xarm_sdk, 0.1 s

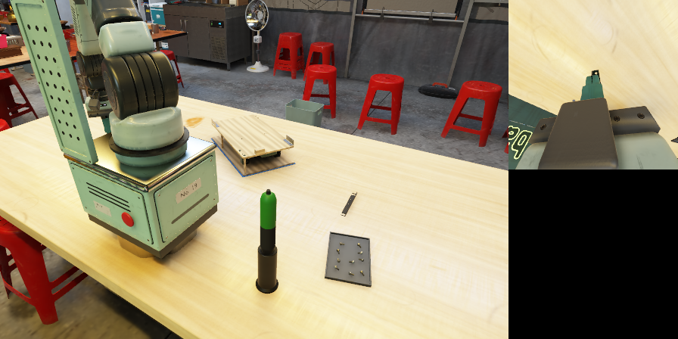R 145 331 127, 0 0 -100, 79 -62 -1, 0. Camera -430 -567 579, 72 46 -51, 54 -84 -1
arm.set_servo_cartesian([144.5, 331.4, 126.5, -179.7, 0.0, 52.0])
arm.set_gripper_position(0)

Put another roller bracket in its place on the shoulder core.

arm.set_servo_cartesian([177.1, 292.3, 131.5, -180.1, -0.3, 53.0])
arm.set_gripper_position(2)
